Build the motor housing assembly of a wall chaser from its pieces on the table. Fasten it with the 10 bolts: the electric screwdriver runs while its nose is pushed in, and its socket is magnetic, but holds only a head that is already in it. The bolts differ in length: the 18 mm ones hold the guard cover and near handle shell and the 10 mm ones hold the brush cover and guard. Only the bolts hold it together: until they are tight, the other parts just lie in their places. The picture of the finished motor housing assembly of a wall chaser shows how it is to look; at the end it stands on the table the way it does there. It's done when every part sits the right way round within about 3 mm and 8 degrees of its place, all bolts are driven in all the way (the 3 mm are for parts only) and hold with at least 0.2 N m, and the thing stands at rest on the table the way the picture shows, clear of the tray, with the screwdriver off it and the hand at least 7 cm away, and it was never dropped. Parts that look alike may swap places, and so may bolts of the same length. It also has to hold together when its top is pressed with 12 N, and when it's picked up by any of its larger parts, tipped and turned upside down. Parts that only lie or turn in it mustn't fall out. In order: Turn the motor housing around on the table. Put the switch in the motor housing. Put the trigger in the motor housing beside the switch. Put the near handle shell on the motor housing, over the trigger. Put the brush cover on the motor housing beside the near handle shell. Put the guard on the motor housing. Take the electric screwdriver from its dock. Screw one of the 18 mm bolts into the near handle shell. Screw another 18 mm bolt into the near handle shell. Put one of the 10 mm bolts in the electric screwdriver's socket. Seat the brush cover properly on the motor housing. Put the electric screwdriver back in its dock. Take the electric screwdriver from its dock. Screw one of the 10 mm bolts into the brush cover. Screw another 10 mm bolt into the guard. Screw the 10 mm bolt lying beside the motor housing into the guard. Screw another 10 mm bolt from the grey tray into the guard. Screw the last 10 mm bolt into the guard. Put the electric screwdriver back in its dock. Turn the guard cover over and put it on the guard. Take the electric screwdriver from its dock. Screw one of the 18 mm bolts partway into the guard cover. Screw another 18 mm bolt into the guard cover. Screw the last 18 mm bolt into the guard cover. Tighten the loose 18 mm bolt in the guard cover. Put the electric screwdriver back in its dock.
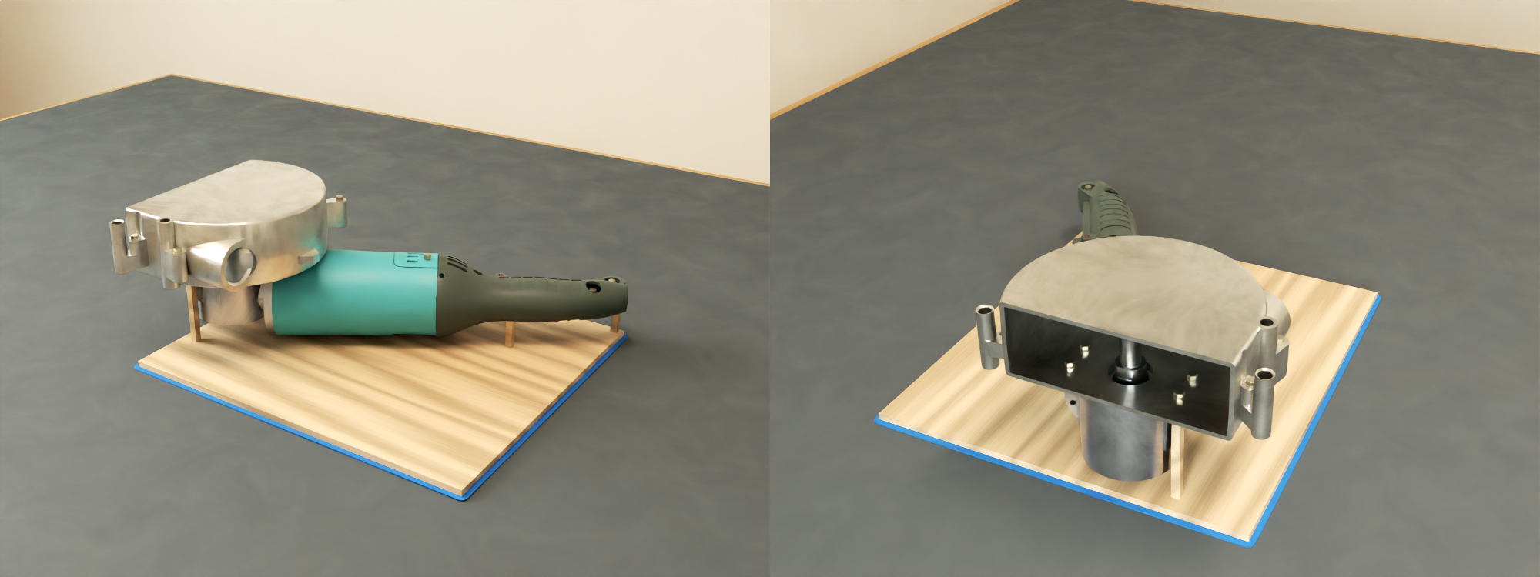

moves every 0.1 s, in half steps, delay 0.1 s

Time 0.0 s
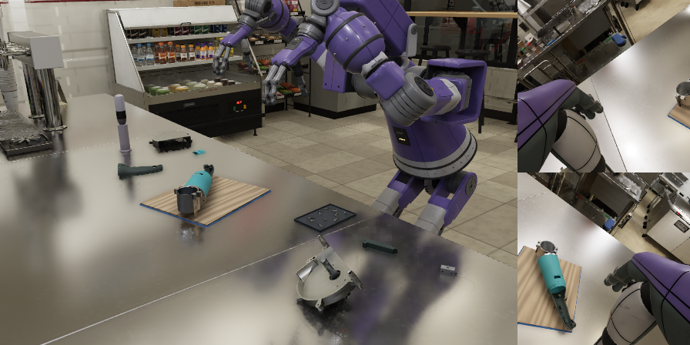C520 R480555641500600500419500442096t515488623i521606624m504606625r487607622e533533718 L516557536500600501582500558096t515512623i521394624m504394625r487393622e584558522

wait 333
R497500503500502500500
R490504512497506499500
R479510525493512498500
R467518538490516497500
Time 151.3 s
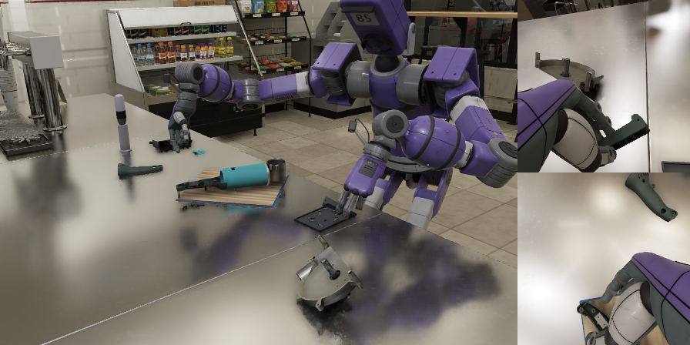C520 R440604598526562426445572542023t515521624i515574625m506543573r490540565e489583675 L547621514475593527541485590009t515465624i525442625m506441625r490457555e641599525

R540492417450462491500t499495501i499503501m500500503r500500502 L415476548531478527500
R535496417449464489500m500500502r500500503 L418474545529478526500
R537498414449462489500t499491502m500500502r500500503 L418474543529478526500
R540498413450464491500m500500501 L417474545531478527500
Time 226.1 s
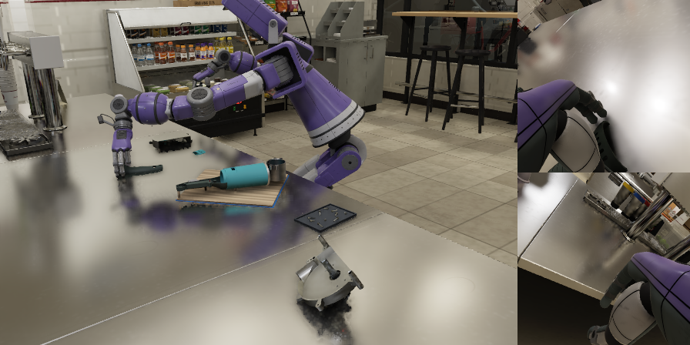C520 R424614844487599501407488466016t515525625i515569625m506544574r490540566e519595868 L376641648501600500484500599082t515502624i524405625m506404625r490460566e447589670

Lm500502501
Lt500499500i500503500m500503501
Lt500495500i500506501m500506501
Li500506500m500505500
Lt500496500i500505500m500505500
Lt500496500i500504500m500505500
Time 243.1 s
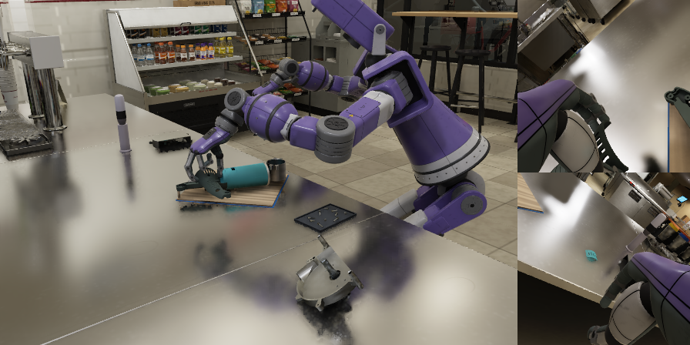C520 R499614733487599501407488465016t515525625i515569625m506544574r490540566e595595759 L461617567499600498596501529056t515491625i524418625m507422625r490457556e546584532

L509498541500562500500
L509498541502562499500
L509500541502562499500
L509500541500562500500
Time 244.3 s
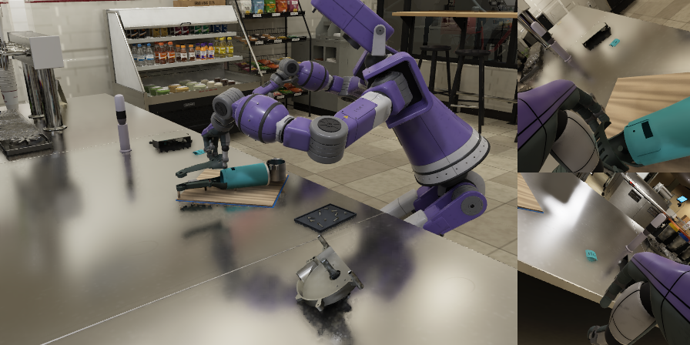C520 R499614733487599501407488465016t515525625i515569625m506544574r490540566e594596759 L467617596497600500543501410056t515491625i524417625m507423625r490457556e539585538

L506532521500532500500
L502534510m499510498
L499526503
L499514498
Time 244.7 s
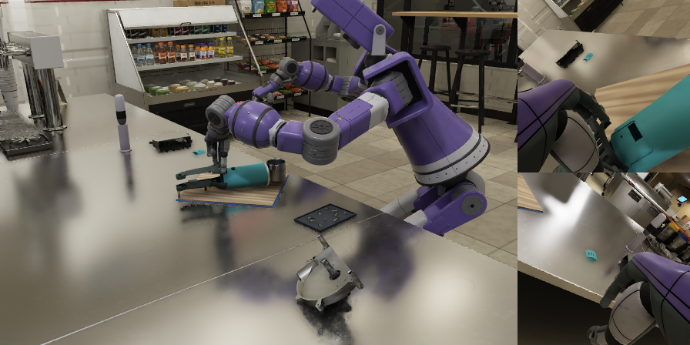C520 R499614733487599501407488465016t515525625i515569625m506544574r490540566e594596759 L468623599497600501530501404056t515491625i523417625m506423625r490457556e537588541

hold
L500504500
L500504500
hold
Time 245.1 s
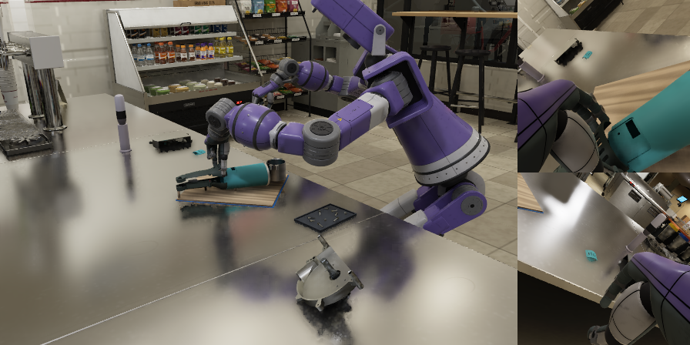C520 R499614733487599501407488465016t515525625i515569625m506544574r490540566e594596759 L468625599497600500530501405056t515491625i523417625m506423625r490457556e537588541

hold
hold
hold
Lt502478497
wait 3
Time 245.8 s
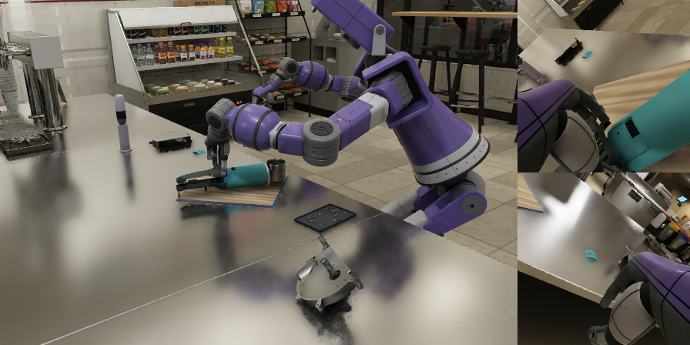C520 R499614733487599501407488465016t515525625i515569625m506544574r490540566e594596759 L468625599497600500530501405056t515491625i523417625m506423625r490457556e537588541

hold
hold
Lt501478498
hold
hold
hold
hold
hold
Lt500478497
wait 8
Lt502478497
hold
hold
hold
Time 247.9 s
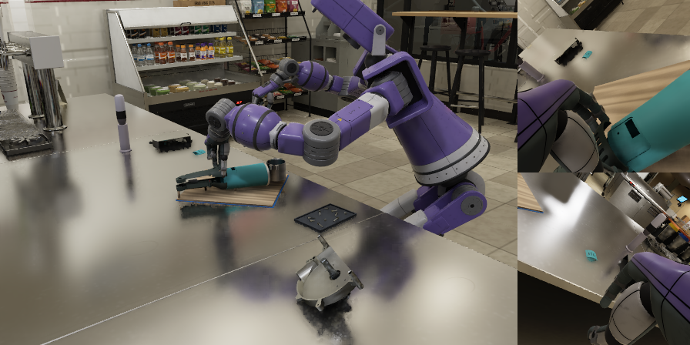C520 R499614733487599501407488465016t515525625i515569625m506544574r490540566e594596759 L468625599497600500530501405056t515491624i523417625m506423625r490457556e537588541

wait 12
L500500500499502503500
L498502501498500505500
L497504499496498508500
L498508501
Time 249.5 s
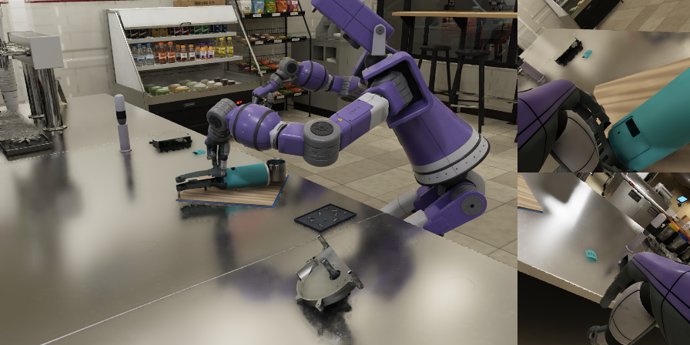C520 R499614733487599501407488465016t515525625i515569625m506544574r490540566e594596759 L468625599495600499530501405056t515491624i523417625m506423625r490457556e537588541

L500510500
L500510500501500502500t501478498
L500508500
L500508500
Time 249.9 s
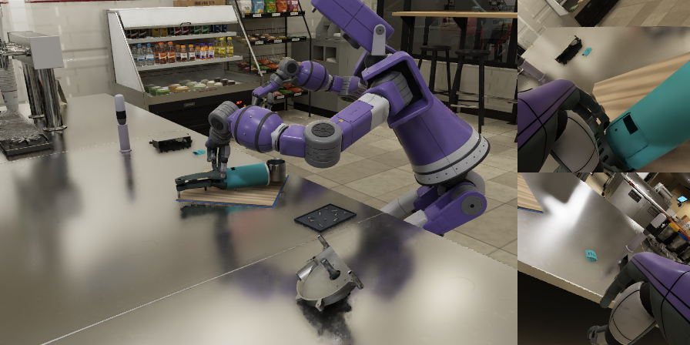C520 R499614733487599501407488465016t515525625i515569625m506544574r490540566e594596759 L467627599492600499530501405056t515491624i523417625m506423625r490457556e538589540

L503508501
L502506499
hold
L500502500
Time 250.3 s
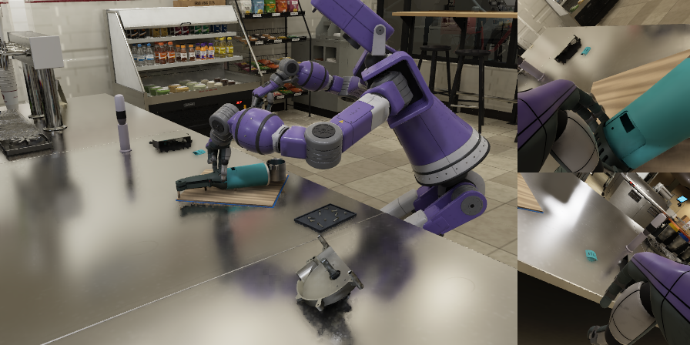C520 R499614733487599501407488465016t515525625i515569625m506544574r490540566e594596759 L468628599492600499530501405056t515491624i523417625m506423625r490457556e539590540

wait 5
L502502499
hold
L501502502m501510497
hold
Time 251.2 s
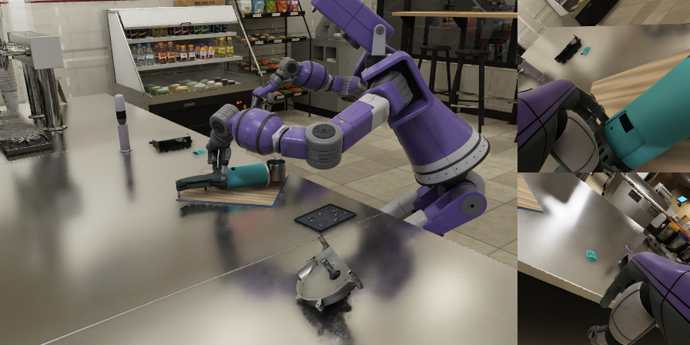C520 R499614733487599501407488465016t515525625i515569625m506544574r490540566e594596759 L468629599492600499530501405056t515491624i523417625m506423625r490457556e539590540

hold
L498500501
hold
L497502499
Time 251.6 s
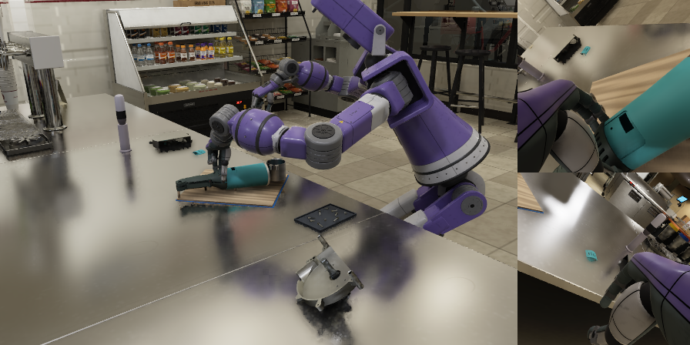C520 R499614733487599501407488465016t515525625i515569625m506544574r490540566e594596759 L468629599492600499530501405056t515491624i524418625m507423625r490457556e539590540

hold
L499502498
L499502498
L499504498
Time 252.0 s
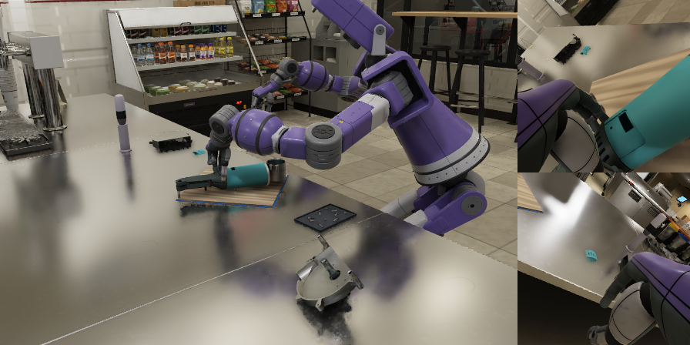C520 R499614733487599501407488465016t515525625i515569625m506544574r490540566e594596759 L468629599492600499530501405056t515491624i524418625m507423625r490457556e539590540

hold
L501504497
hold
hold
hold
hold
hold
Lm499510498
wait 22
L499502498
L499500498
L499498498
L499496498
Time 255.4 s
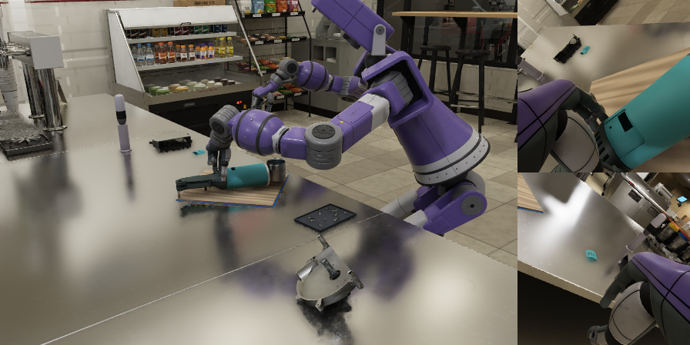C520 R499614733487599501407488465016t515525625i515569625m506544574r490540566e594596759 L468629599492600499530501405056t515491625i524417625m506422625r490457556e539590540

L500494500
L502494499
Lt502478497
L500496500m500511497
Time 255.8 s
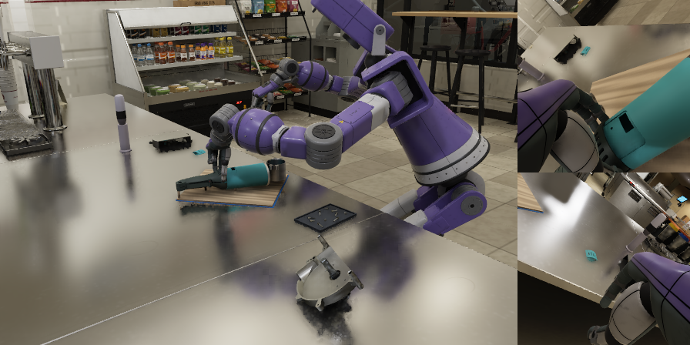C520 R499614733487599501407488465016t515525625i515569625m506544574r490540566e594596759 L468629599492600499530501405056t515491624i523417625m506422625r490457556e539590540

hold
hold
hold
hold
hold
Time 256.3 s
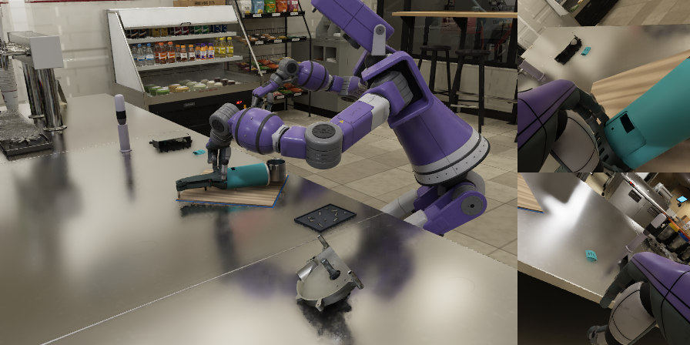C520 R499614733487599501407488465016t515525625i515569625m506544574r490540566e594596759 L468628599492600499530501405056t515491625i523417625m506423625r490457556e539590540

hold
hold
hold
hold
hold
hold
hold
Lt501478498
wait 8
Lm500510498
hold
Lt501478497
hold
hold
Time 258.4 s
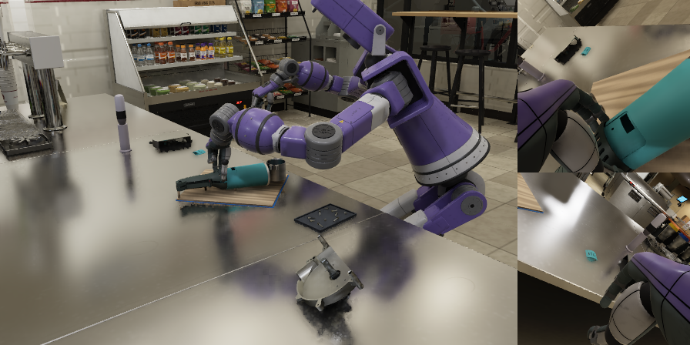C520 R499614733487599501407488465016t515525625i515569625m506544574r490540566e594596759 L468628599492600499530501405056t515491625i523417625m507423625r490457556e539590540

Lm500510497
hold
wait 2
L500502500
L501504502499500503500
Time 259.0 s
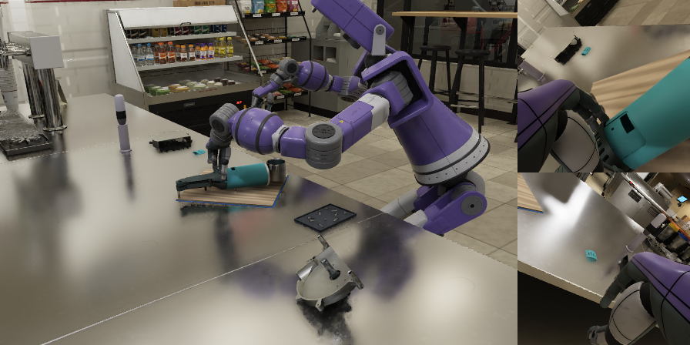C520 R499614733487599501407488465016t515525625i515569625m506544574r490540566e594596759 L468628599492600499530501405056t515491625i523417625m507423625r490457556e539590540

L499506503
L497504499
hold
hold
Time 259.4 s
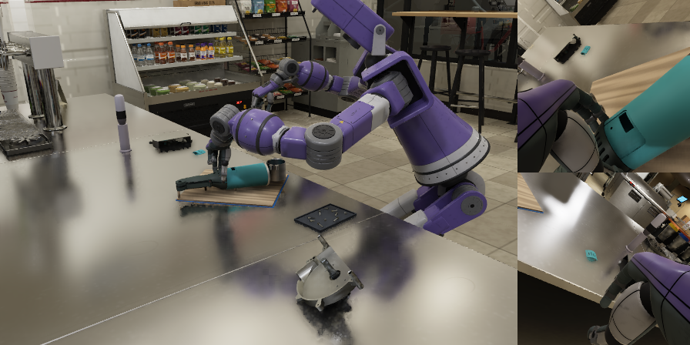C520 R499614733487599501407488465016t515525625i515569625m506544574r490540566e594596759 L468629599491600498530501405056t515491624i524417625m507423625r490457556e539590540

hold
L501500497
hold
L502502499
hold
L501502502
